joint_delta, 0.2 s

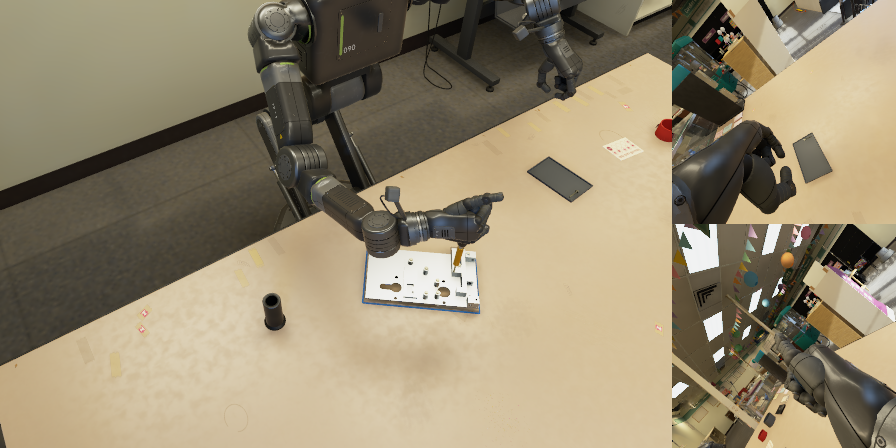R joints 54 15 -13 56 114 -60 7, 646 -95 310, -19 98 10, 97 17 16, 0, tips 67 94 79, 21 34 70, 5 29 65, -11 25 61, -27 39 73. L joints 57 71 -39 125 58 -88 54, 441 330 236, 0 0 -100, -99 -17 0, 5, tips 18 -32 107, 18 -62 108, 6 -43 74, -10 -40 66, -21 -39 60. Torso joints 273. Base. Camera 1072 -720 1057, -54 35 -77, 54 84 0

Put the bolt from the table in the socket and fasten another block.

R490474483514464635494500t498501501i500501497m500503494r500502495l500500498 L502500501500502498500500t500501500i500500500m500500499r500500500l500500500 T499 B500500500
